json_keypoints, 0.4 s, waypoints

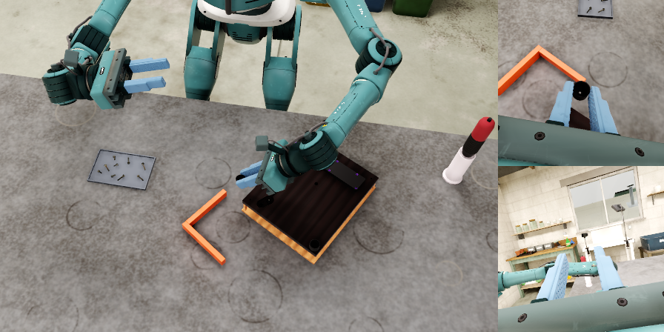R 566 -45 1138, -8 96 26, 100 9 0, 35. L 598 119 862, 0 -71 -70, -99 12 -12, 21. Base. Camera 1177 222 1830, -53 -9 -84, -17 99 0
{"right": {"points": [575.4, -160.0, 1106.7, 538.1, -47.0, 1138.3, 593.1, -42.3, 1138.2]}, "left": {"points": [598.2, 203.7, 947.0, 577.5, 121.1, 860.0, 618.3, 116.0, 864.9]}, "base": [0.0, 0.0, 0.000]}

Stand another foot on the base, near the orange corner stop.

{"right": {"points": [575.0, -160.1, 1106.3, 537.8, -47.2, 1138.2, 592.7, -42.5, 1138.1]}, "left": {"points": [615.5, 238.9, 915.7, 602.4, 144.1, 841.9, 631.7, 144.3, 842.3]}, "base": [0.0, 0.1, 0.000]}
